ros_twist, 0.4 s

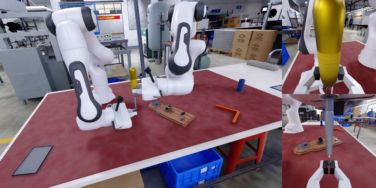R 461 -200 94, 0 100 0, 100 0 0, 3. L 463 -186 232, -26 -96 1, -96 26 0, 33. Camera 1099 -320 519, -87 22 -44, 28 96 -6

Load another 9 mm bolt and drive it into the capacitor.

right_twist: {linear: {x: 0.000, y: 0.000, z: 0.000}, angular: {x: 0.00, y: 0.00, z: 0.00}}
right_gripper: {position: 0.005}
left_twist: {linear: {x: -0.001, y: -0.003, z: -0.017}, angular: {x: 0.00, y: 0.00, z: 0.00}}
left_gripper: {position: 0.000}
